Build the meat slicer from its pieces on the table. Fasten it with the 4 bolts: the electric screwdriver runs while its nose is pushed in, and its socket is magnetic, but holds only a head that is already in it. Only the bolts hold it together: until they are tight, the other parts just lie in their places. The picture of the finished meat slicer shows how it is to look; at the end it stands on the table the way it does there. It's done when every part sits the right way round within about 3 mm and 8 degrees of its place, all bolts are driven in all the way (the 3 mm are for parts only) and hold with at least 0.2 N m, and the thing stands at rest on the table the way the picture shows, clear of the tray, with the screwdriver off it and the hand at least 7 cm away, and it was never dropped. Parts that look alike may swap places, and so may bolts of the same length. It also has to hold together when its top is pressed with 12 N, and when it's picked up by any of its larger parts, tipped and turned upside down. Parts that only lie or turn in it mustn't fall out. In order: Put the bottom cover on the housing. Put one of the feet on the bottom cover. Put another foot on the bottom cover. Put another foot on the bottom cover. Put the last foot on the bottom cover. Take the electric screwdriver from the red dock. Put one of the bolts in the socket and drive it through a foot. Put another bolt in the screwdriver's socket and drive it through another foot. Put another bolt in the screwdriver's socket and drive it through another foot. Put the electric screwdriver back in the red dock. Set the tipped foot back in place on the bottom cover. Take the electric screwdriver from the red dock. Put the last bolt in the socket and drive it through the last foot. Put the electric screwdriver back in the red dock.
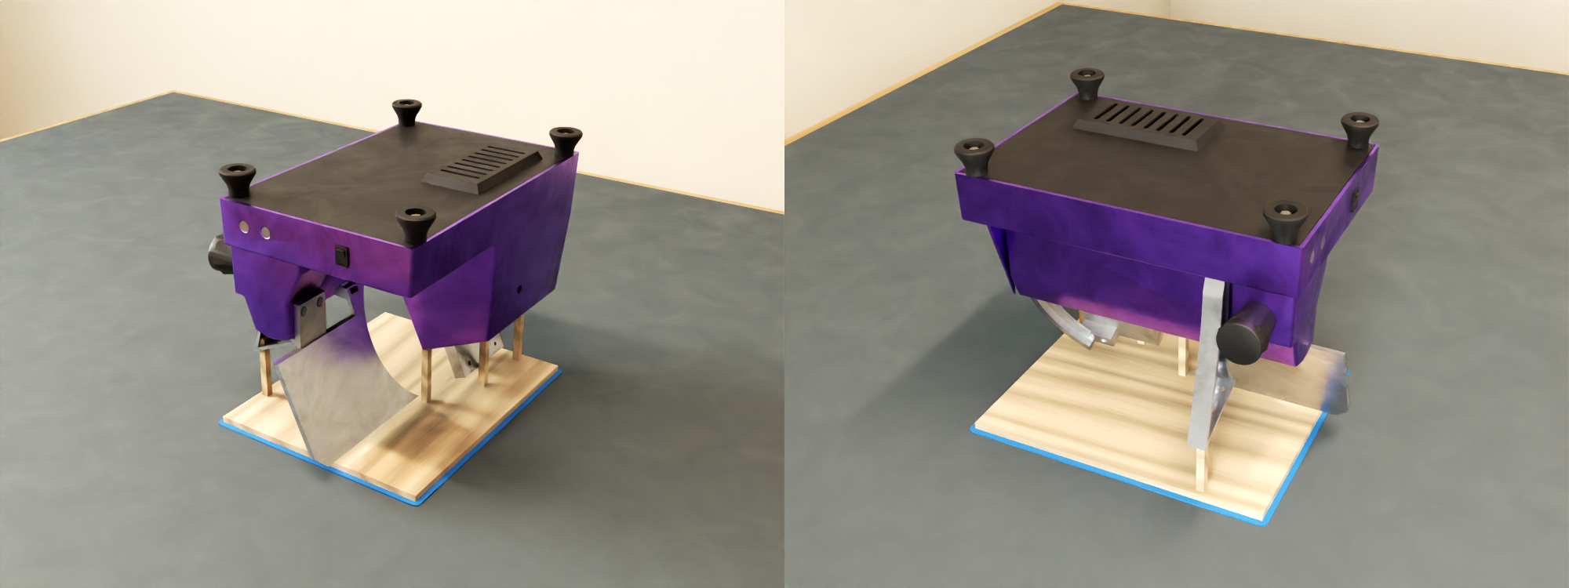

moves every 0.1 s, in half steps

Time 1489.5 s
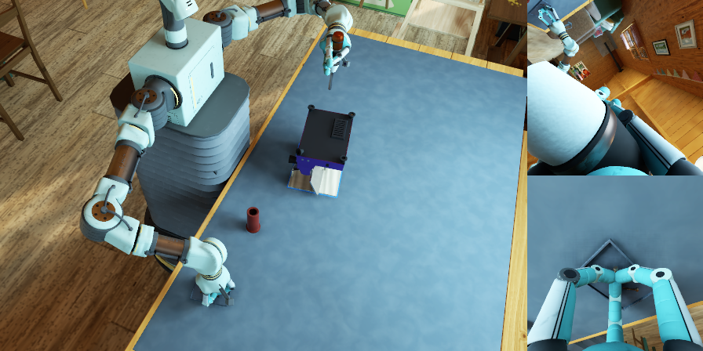C552 R466817384500600500400500491000t500492633i507504633m493504633e402729395 L552709514482502402598499482019t500480640i512488655m485492655e537727635

Rm494504500 Lt506485488i502508500
Lt506485488
Lt506485488i502508500
Rm499500500 Lt506485488i502508500
Lt506485488
Lt506485488
Lt506485488i498510498
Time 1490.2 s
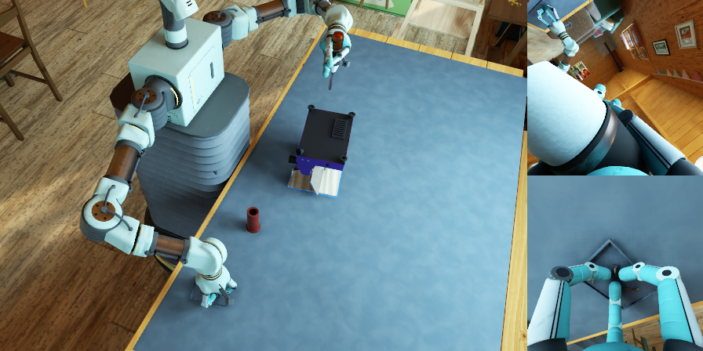C552 R466817384500600500400500491013t500485633i513507633m487507633e402729395 L552709514482502402598499482024t500480640i518484657m485492655e537727635

Lt506485488i497511498
Lt506485488i496511498
Lt506485488i497511498
Lt506485488i496511497
Lt506485488i496512497m500508500
Lt506485488i498511497
Lt506485488i496511497
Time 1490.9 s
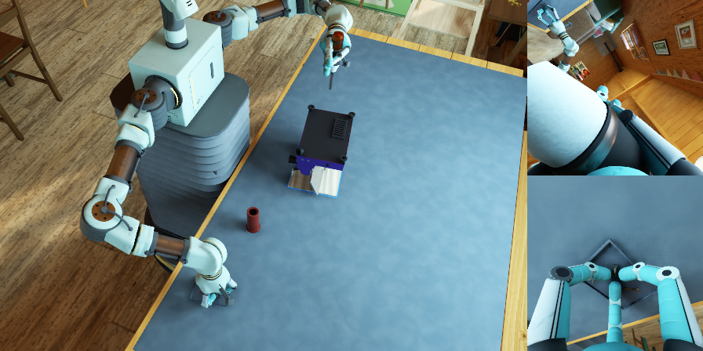C552 R466817384500600500400500491013t500485633i513507633m487507633e402729395 L552709514482502402598499482023t500480640i514486656m483491656e537727635

Lt506485488i499510497
Lt506485488i500509497
Lt506485488i499509496
Lt506485488i501508498m503510498
Lt506485488i504506500
Lt506485488i505505501m503511498
Lt506485488i505505501
Lt506485488i504505501
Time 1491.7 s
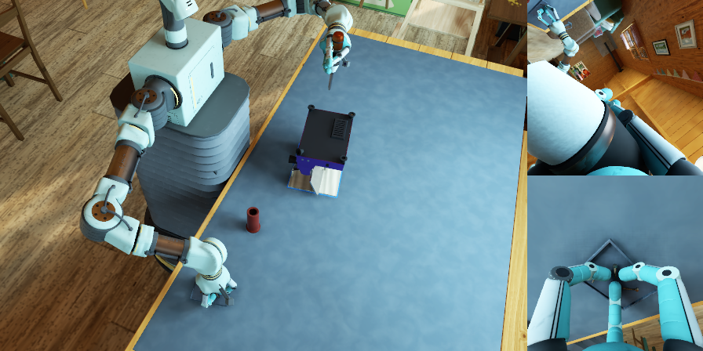C552 R466817384500600500400500491013t500485633i513507633m487507633e402729395 L552709514482502402598499482020t500480640i510490653m483490656e537727635

Lt506485488i504505501
Lt506485488i504505501m504512497
Lt506485488i504505501
Lt506485488i503505501
Lt506485488m500510498
Lt506485488i501506500
Lt506485488m499509499
Lt506485488i501506500
Lt506485488m499509499
Lt506485488i502506500m499509499
Lt506485488i502506500
Lt506485488m500510498
Lt506485488
Lt506485488i501507500
Lt506485488
Lt506485488i500508500m500509499
Lt506485488i501508500
Lt506485488m499509499
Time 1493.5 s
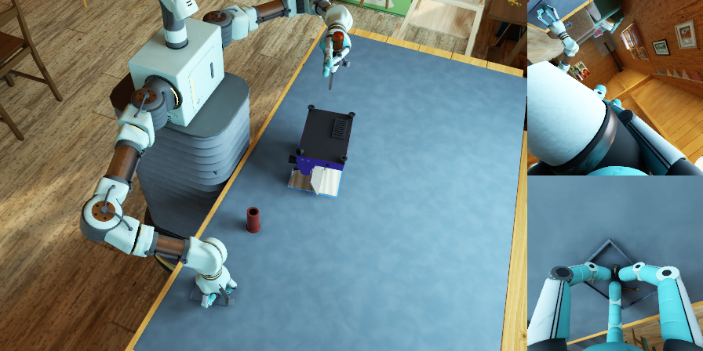C552 R466817384500600500400500491013t500485633i513507633m487507633e402729395 L552709514482502402598499482024t500480640i517485657m484492656e537727635

Lt506485488
Lt506485488
Lt506485488i499510499
Lt506485488
Lt506485488i498510499m500509498
Lt506485488
Lt506485488i498511498
Lt506485488i497511498m500509499
Lt506485488m500509499
Lt506485488i497511497m500508499
Lt506485488m499508499
Lt506485488i499510498
Lt506485488
Lt506485488i502508500m499508499
Lt506485488i503508500
Lt506485488i503508500
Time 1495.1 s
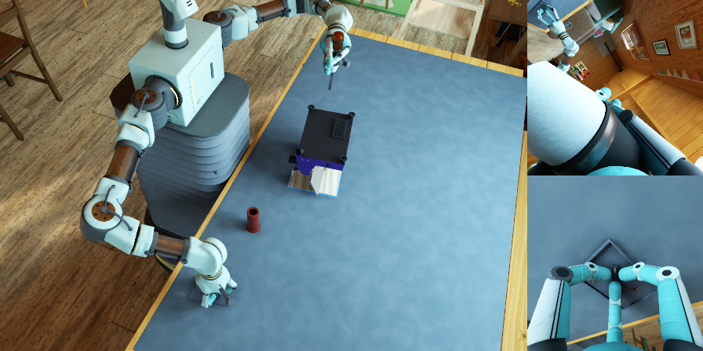C552 R466817384500600500400500491013t500485633i513507633m487507633e402729395 L552709514482502402598499482020t500480640i512489655m485492655e537727635

Lt506485488
Lt507485488i502508500
Lt507485488i502508500
Lt507485488
Lt507485488i501508499
Lt507485488
Lt507485488
Lt507485488m499508499
Lt507485488
Lt507485488
Lt507485488
Lt507485488
Lt507485488i501508500m500508499
Lt507485488
Lt507485488i502508500m500508499
Lt507485488i501508499
Lt507485488i501508500
Lt507485488i500508499m502509499
Lt507485488i499509499
Rt500501500m501500500 Lt507485488i499509499m501509499
R496496504 Lt507485488i499509499m500508499
Rt500502500i499499500 Lt507485488m501509498
R496498504t500501500 Lt507485488i499509499m504511498
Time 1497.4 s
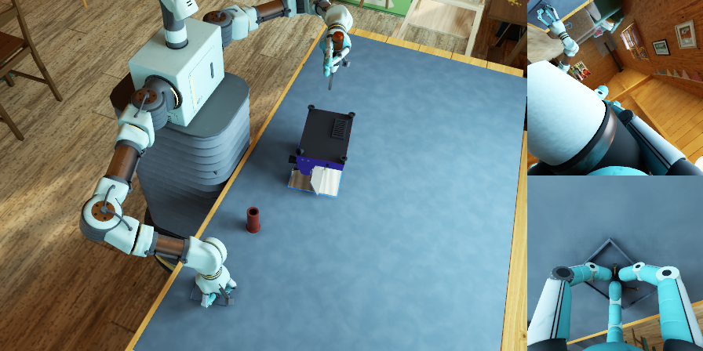C552 R466817385500600500400500491012t500486633i512507633m488507633e402729395 L552709514482502402598499482025t500480640i514487656m480489657e537727635

R496500504 Lt507485488m505512497
R496506504 Lt507485488m505512497
R498508502 Lt507485488
R498508500 Lt507485488
Lt507485488m505512496
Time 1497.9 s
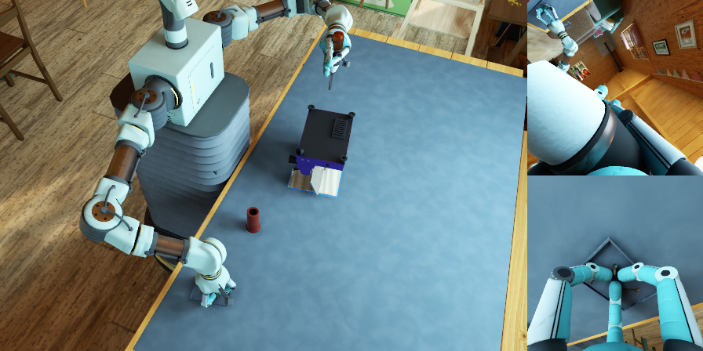C552 R466818385500600500400500491010t500487633i511507633m488507633e402729395 L552709514482502402598499482023t500480640i515486656m483491656e537727635

R498504500i501500500 Lt507485488m503511497
Rm500499500 Lt507485488i498509498m504512496
Lt507485488m502511497
Lt507485488i497510498m504511496
Lt507485488i498509498m501510496
Lt507485488i498509498m499509497
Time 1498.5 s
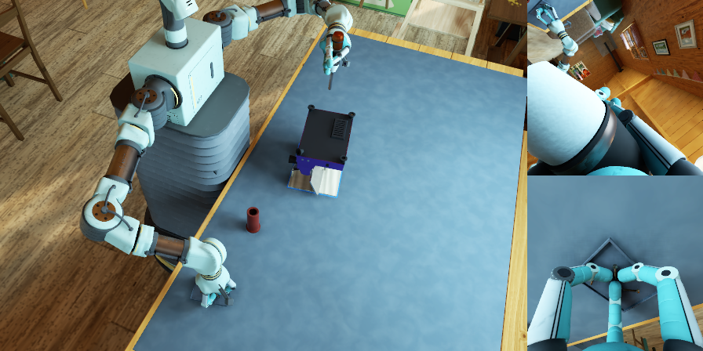C552 R466818385500600500400500491010t500487632i511507632m489507632e402730395 L552709514482502402598499482016t500480640i510489654m488494654e537727635

Rt500499501 Lt507485488m498509496
Rm499500501 Lt507485488i501507500
Lt507485488i502507500m496506499
Rm500500501 Lt507485488i502507500m496506500
Rt500502499i497498498m503498498 Lt507485488m493504502
Rt500504498i495497497m506497497 Lt507485488i502507500m496505501
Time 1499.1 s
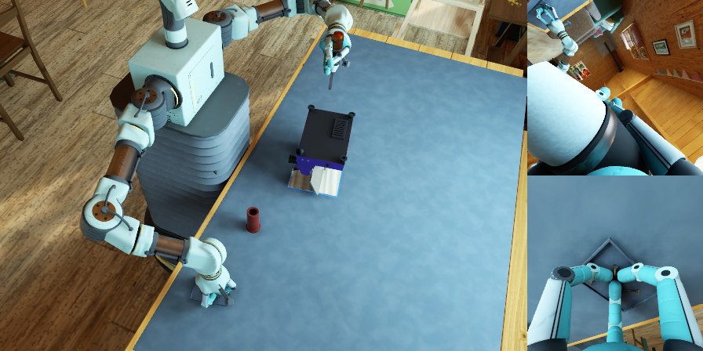C552 R466818385500600500400500491007t500488631i510506631m490506631e402730395 L552709514482502402598499482017t500480640i511489655m488495652e537727635

Rt500505497i494496496m506496496 Lt507485488m494504502
Ri495497497m505497497 Lt507485488i502507500m496505501
Rt500503499 Lt507485488
Rt500501500i497499499m502499499 Lt507485488
Rt500500501i498499500m501500500 Lt507485488
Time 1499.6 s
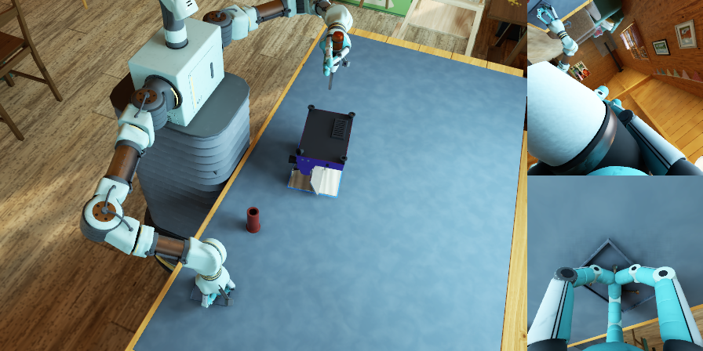C552 R466819384500600500400500491001t500491630i508504630m493503630e402730395 L552709514482502402598499482021t500480640i514487656m485493654e537727635

Lt507485488i499509499
Rt500501500 Lt507485488m499506500
Lt507485488
Lt507485488
Ri497499499 Lt507485488i500509499m499507500
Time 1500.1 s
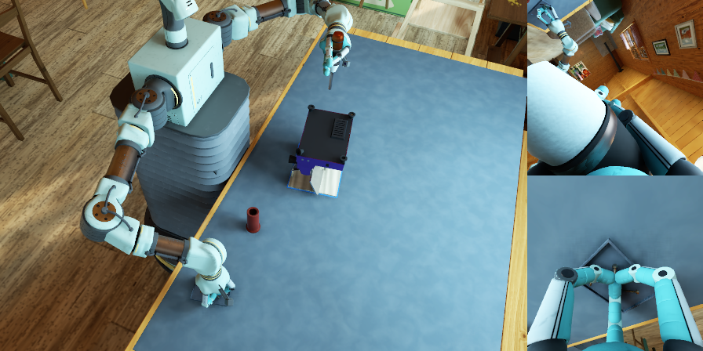C552 R466818384500600500400500491001t500492631i508504630m493504630e402730395 L552709514482502402598499482022t500480640i514487656m484491656e537727635

Lt507485488m498507500
Lt507485488
Lt507485488i499509498m499507499
Rm502499499 Lt507485488m500508499
Lt507485488i499509498
Lt507485488i499509498m502510498
Lt507485488i499509498
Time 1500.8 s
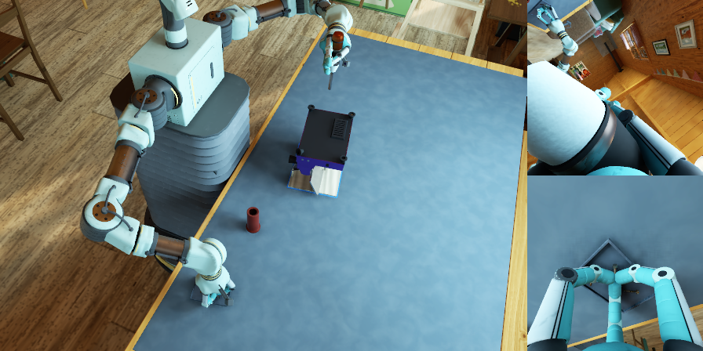C552 R466818385500600500400500491001t500492631i508504631m493504630e402730395 L552709514482502402598499482022t500480640i510489654m481489657e537727635

Lt507485488i500509499m503510498
Lt507485488i501508500m503510498
Lt507485488
Lt507485488i501508500m502510498
Lt507485488i503507500
Lt507485488i504506500
Lt507485488
Lt507485488i503507500
Lt507485488i502508500m500509499
Lt507485488
Lt507485488i501508500m500509499
Lt507485488
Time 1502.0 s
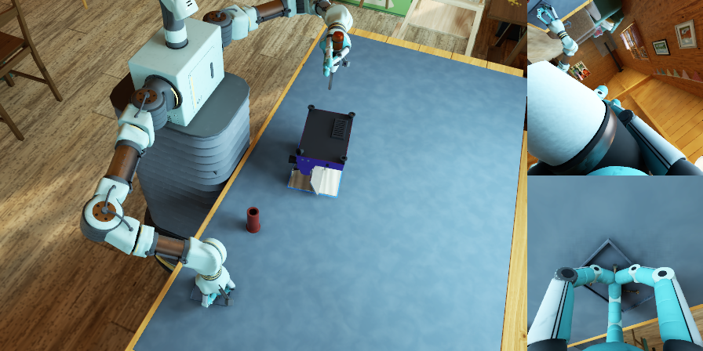C552 R466818385500600500400500491001t500492631i508504631m493504630e402730395 L552709514482502402598499482023t500480640i515486656m484491656e537727635

Lt507485488i500508499m501510498
Lt507485488i500509499m501510498
Lt507485488i498510499m501510498
Lt507485488i496511498
Lt507485488
Lt507485488i499510498m500510499
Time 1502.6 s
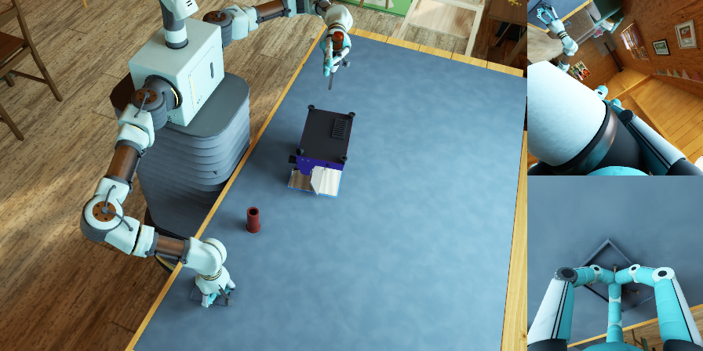C552 R466818385500600500400500491001t500492631i508504631m493504630e402730395 L552709514482502402598499482021t500480640i514487656m485492655e537727635

Lt507485488i499510498
Lt507485488i499510498
Lt507485488i499509498m499510499
Lt507485488i499509498
Lt507485488i499509498
Lt507485488i500509499
Lt507485488i501508500
Lt507485488m503512497
Lt507485488i501508500
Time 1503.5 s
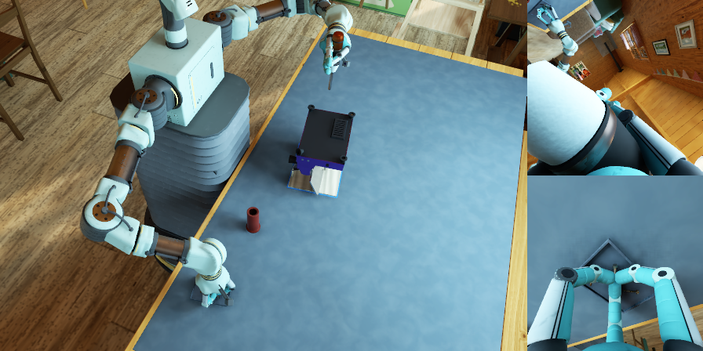C552 R466818385500600500400500491001t500492631i508504631m493504630e402730395 L552709514482502402598499482021t500480640i510490654m481490657e537727635

Lt507485488i502507500m502512497
Lt507485488i504506500m503512497
Lt507485488i504507500m503511497
Lt507485488i503507500m503511497
Lt507485488m502511497
Lt507485488m501510498
Lt507485488m500509498
Lt507485488m499508499
Lt507485488
Lt507485488m498508500
Lt507485488m498508500
L496496496t507485488i500508499m498508499
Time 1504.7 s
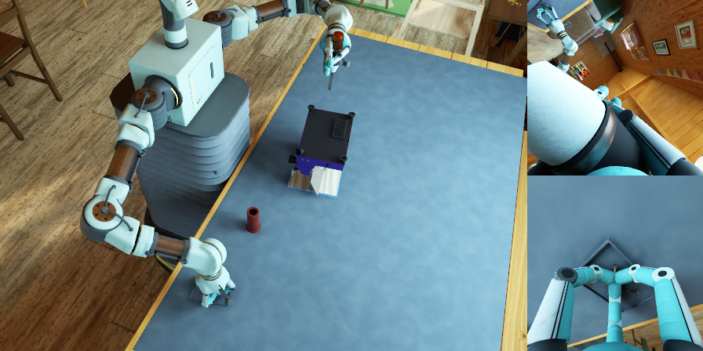C552 R466818385500600500400500491001t500492631i508504631m493504630e402730395 L552709514482502402598499482019t500480640i514487656m487494654e537727635

R498496504 L493494489502502500500t507485488i500509499m497507500
R498488504 L483490469502504500500t507485488m497507500
R498476502 L473484446502506500500t507485488i500508500
R498458502 L463476421504508498500t507485488m499508499
R501440506504496498500 L455468402504510498500t507485488m502509498
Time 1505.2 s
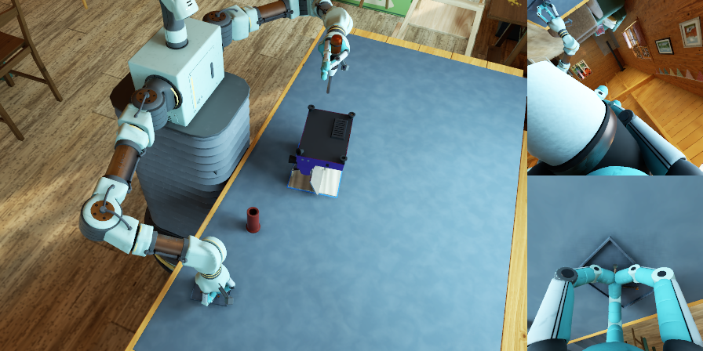C552 R466817385500600500400500491000t500491631i507504631m493504630e401729395 L549708508480502402598499480024t500480640i515487656m481491656e541725629

R508424517507488493500 L450464390504512498500t507485488i501508499
R517414533515476485500 L446464386502512500500t507485488i500509499
R529408552520462476500 L444464385502512500500t507485488i500509499m501509498
R538408571523452468500 L444464385502512500500t507485488i498510499
R543410582525444460500 L446466384502512498500t507485488i497510498
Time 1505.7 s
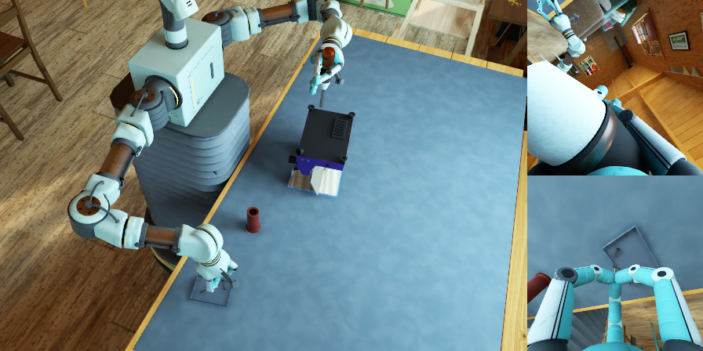C552 R469801390509599509403510477000t500491631i507504631m493504630e396726396 L539701485472503404596499472022t500480640i515486656m485492655e549716607

R548414586524442454500 L448468386502512498500t507485488i498510499m501509499
R550416588524442450500 L446468386502512500500t507485488i499509499
R552416590521442446500 L446468384500512500500t507485488i499510499m500508499
R554414590517444444500 L444468385500512500500t507485488i494512497
R552416588515448440500 L444466385500512500500t507485488i493514496
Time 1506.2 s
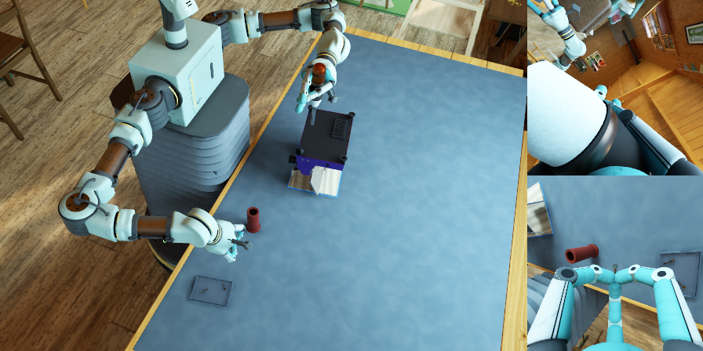C552 R482782410534588535433548444000t500491631i507504631m493504630e391725397 L528695458462503408592499462022t500480640i515486656m485492655e551710582

R550418586513450439500 L446466388500512500500t507485488i495512497
R552422584510454437500 L451470396500510500500t507485488i500509498
R554420586508456433500 L458476413500508500500t507485488m500508499
R556418589506458431500 L470480436500506500500t507485488i501509499
R556416593502462428500 L481486462t507485488i500509499
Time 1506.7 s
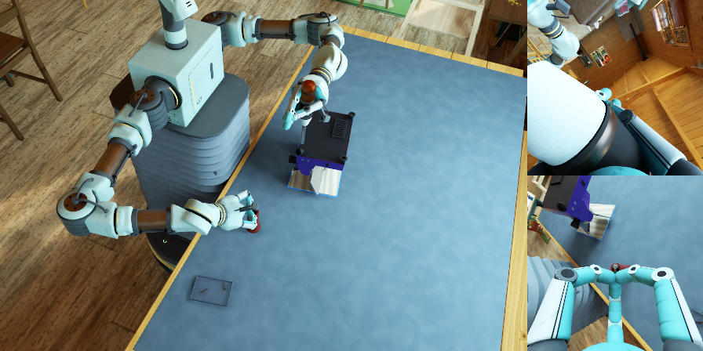C552 R493766428553565555482572433000t500491631i507504631m493504630e391725397 L518690437455503411589499455019t500480640i509490654m484492656e547708559

R555416596499466426500 L490490483t507485488
R555418596499470426500 Lt507485488i501508499
R554418594499474424500 Lt507485488i502508500
R554420590497478424500e547502490 L496496502500500498500t507485488
R552424586498484428500 Lt507485488i503508500m502510498
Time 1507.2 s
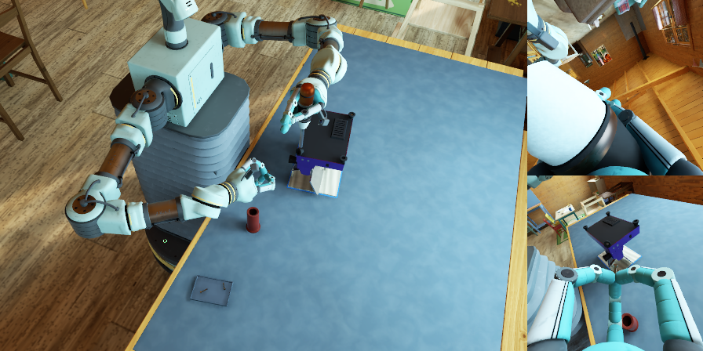C552 R505749447566533568534567434000t500491631i507504631m493504630e397726396 L517689435454502411589499454020t500480640i511489655m484491656e546707556

R549432582496488436500 Lt507485488i504507500
R545444574498492450500 Lt507485488i504507500
R538458561497496466500 Lt507485488
R528472542 Lt507485488
R518482526 Lt507485488
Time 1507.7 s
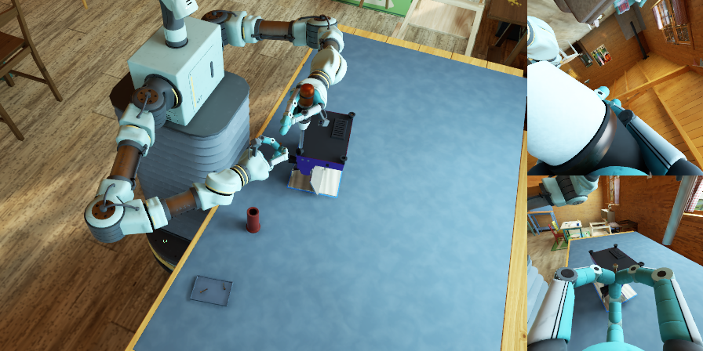C552 R514738461569513571557550435000t500491631i507504631m493504630e407728394 L517689435454502411589498454021t500480640i513488655m485492655e546707555

Lt507485488
Lt507485488
Lt507485488
Lt507485488
Lt507485488i502508500
Lt507485488
Lt507485488
Lt507485488m500509499
Lt507485488
Lt507485488
Lt507485488m500509498
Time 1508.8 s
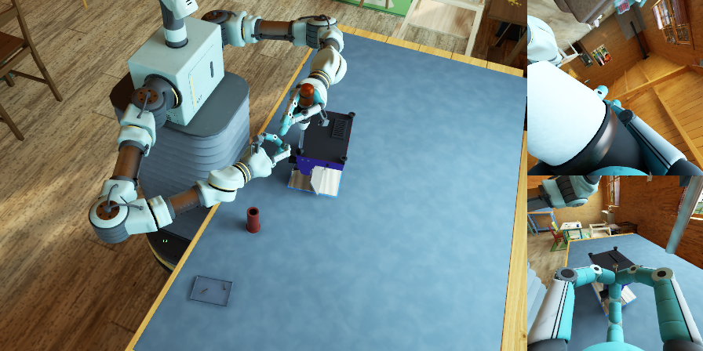C552 R516737462569512571558550435000t500491631i507504631m493504630e409728394 L517689435454502411589498454024t500480640i515486656m483491656e546707555

Lt507485488
Lt507485488m501510498
Lt507485488m501510498
Lt507485488i499510499m501510498
Lt507485488
Lt507485488m501510498
Lt507485488i500510499m499508499
Lt507485488
Lt507485488i499510499m498508500
Lt507485488
Lt507485488
Lt507485488i497511498m500510499
Lt507485488m502511498
Lt507485488
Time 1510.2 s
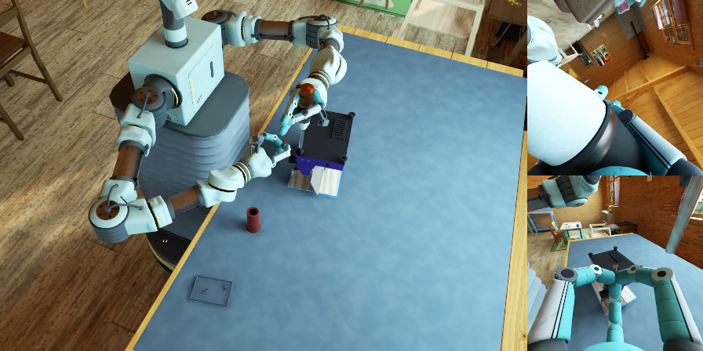C552 R516737462569512571558550435000t500491631i507504631m493504630e409728394 L517689435454502411589498454025t500480640i515486656m481490657e546707555

Lt507485488i497511497m507513496
Lt507485488i497511497m508514496
Lt507485488m503511497
Lt507485488m507514495
Lt507485488i502508500m501510497
Lt507485488m507514495
Lt507485488m500510497
Lt507485488i502508499m500510497
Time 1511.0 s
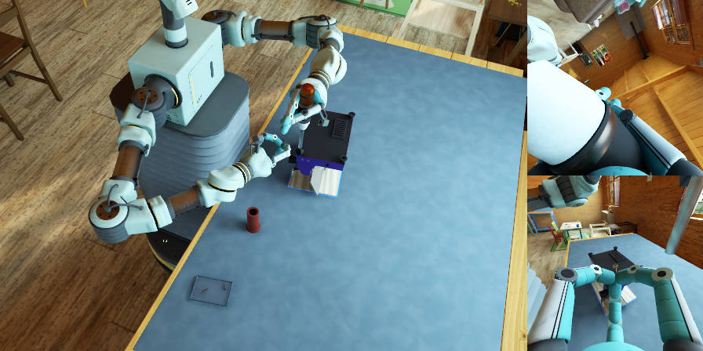C552 R516737462569512571558550435000t500491631i507504631m493504630e409728394 L517689435454502411589498454019t500480640i511489654m485492656e546707555

Lt507485488i500509499m500510496
Lt507485488i502508500m500510496
Lt507485488i502507500m502511495
Lt507486488m499509496
R504496500 Lt507485488i501508499m496507499
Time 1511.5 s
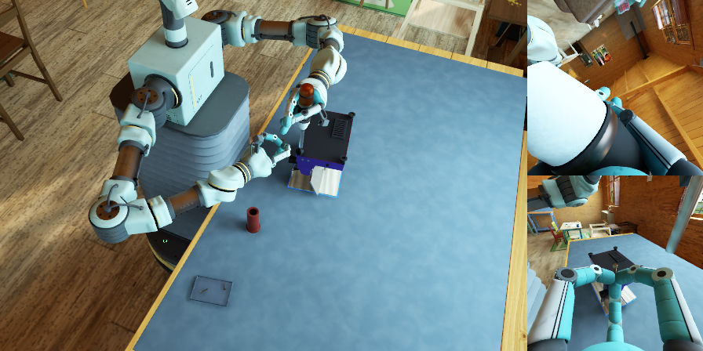C552 R516737462569512571558550435000t500491631i507504631m493504630e409728394 L517689435454502411589498454016t500478638i511489655m490496651e546707555

R511496493 Lt507486489i502508500m494505500
R524494480 Lt507486489m495505501
R535492469 Lt507486488i502508500m493504502
R546492458 Lt507485488i501508499m495505501
R550492455 Lt507486489i499509499m495505501
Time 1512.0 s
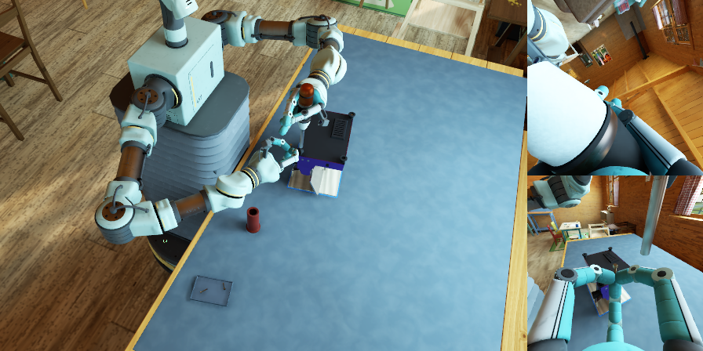C552 R522736456569512571558550435000t500491631i507504631m493504630e413728394 L517689435454502411589498454020t500479639i514487656m487494653e546707555

R543492462 Lt507487490i500508499
R530492471 Lt507486489i500509499
R517494484 Lt507485488i500509499m498506500
Lt507485488i500509499m496506501
Lt507485488m497506500
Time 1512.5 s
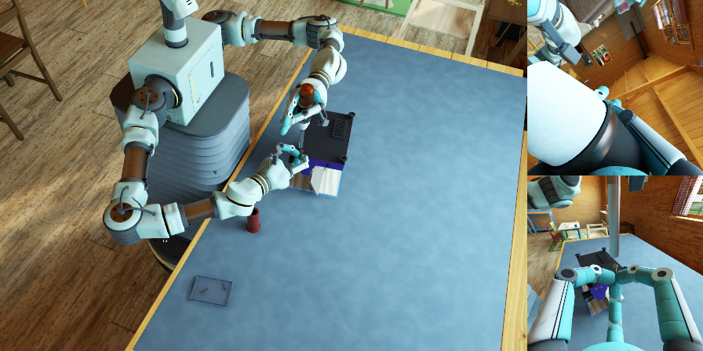C552 R527735451569512571558550435000t500491631i507504631m493504630e417729394 L517689435454502411589498454021t500480640i513487656m484492655e546707555

Lt507485488i500509498m499507500
Lt507485488m499507500
Lt507486488i500508499
Lt507485488m499508499
Lt507486489m503510498
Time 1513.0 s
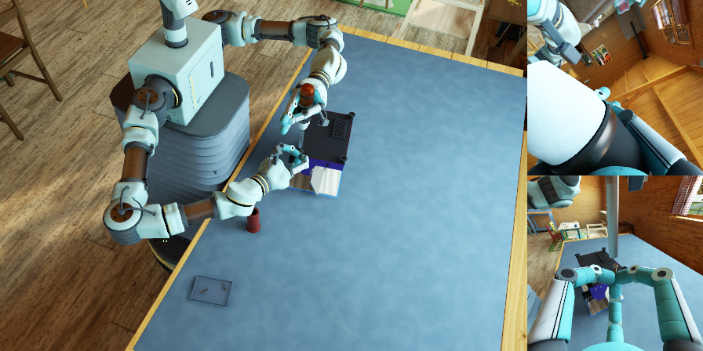C552 R527735451569512571558550435000t500491631i507504631m493504630e418729394 L517689435454502411589498454024t500479639i512488655m480489657e546707555

Lt507486489
Lt507485488i500508499m506512497
Lt507485488m506512497
Lt507485488m502510498
Lt507485488i500508499m506513496
Lt507485488m500510497
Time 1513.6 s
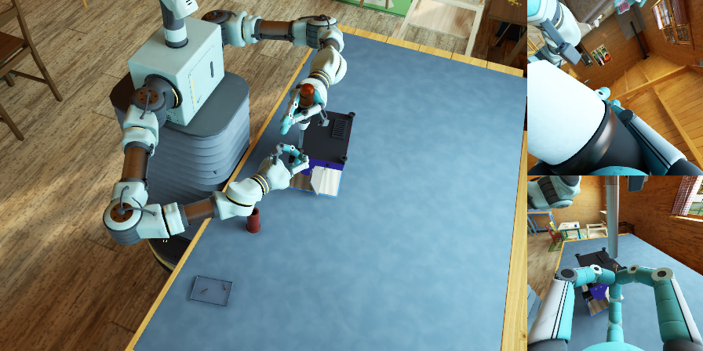C552 R527735451569512571558550435000t500491631i507504631m493504630e418729394 L517689435454502411589498454020t500480640i511489655m484490656e546707555

Lt507485488m506513495
Lt507485488m502511496
Lt507486488i501508500m498509498
Lt507486488m493506500
Lt507486489i502507500
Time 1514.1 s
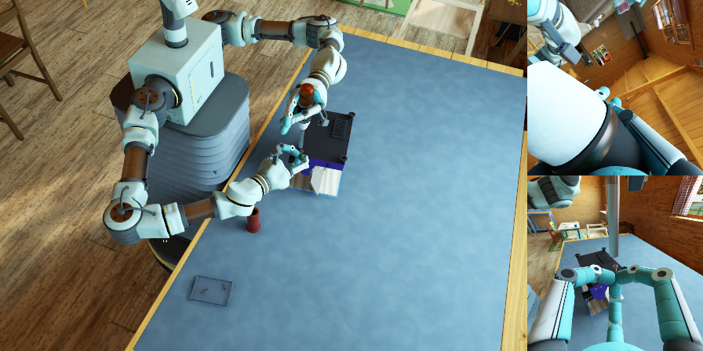C552 R527735451569512571558550435000t500491631i507504631m493504630e418729394 L517689435454502411589498454019t500478638i512488655m488494653e546707555

Lt507487490m493505501
Lt507487490i501508499m493505501
Lt507486488m493505501
Lt507485488
Lt507486489
Lt507486489m496506500
Lt507486488
Lt507485488
Lt507486489m498507500
Lt507486489
Lt507486488i502507500m500508499
Lt507485488m502509499
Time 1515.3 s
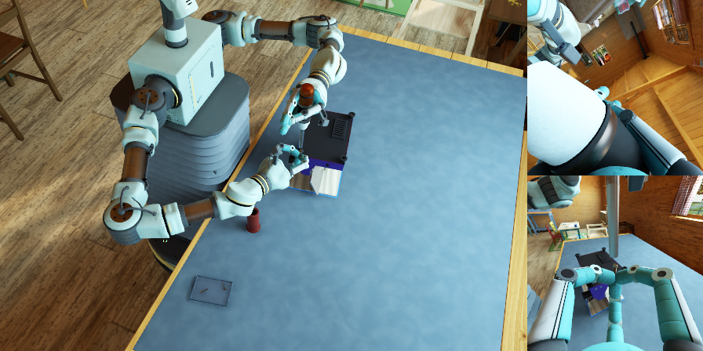C552 R527735451569512571558550435000t500491631i507504631m493504630e418729394 L517689435454502411589498454024t500479639i514487656m482491656e546707555

Lt507486488m503509498
Lt507487490
Lt507486489i499509499m503510498
Lt507487490
Lt507485488m501509499
Lt507485488i499509499m502509498
Lt507485488m502509498
Lt507485488m501509498
Lt507485488m501509498
Lt507485488
Lt507486488
Lt507486488m501509499
Lt507486489
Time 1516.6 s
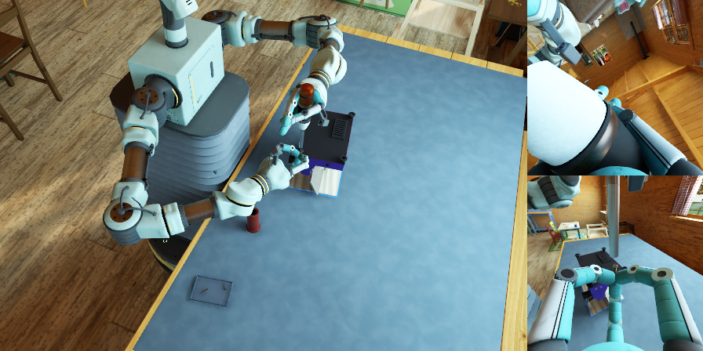C552 R527735451569512571558550435000t500491631i507504631m493504630e418729394 L517689435454502411589498454022t500478638i514487656m486492655e546707555

Lt507487490m500508499
Lt507487490i498509499m500508499
Lt507485488m500509499
Lt507485488i499509499
Lt507485488m500509499
Lt507485488i496511498m500509499
Lt507485488i495512497
Lt507485488
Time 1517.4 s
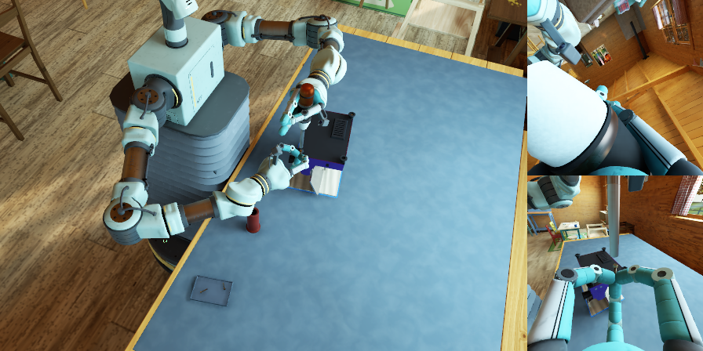C552 R527735451569512571558550435000t500491631i507504631m493504630e418729394 L517689435454502411589498454026t500480640i515486656m480489657e546707555

Lt507485488i495512497m503511498
Lt507485488i497511497
Lt507485488i495512497m503511497
Lt507485488i497510497
Lt507485488i495511496m503511497
Lt507485488i498510496m503511497
Lt507485488i499510497m504511497
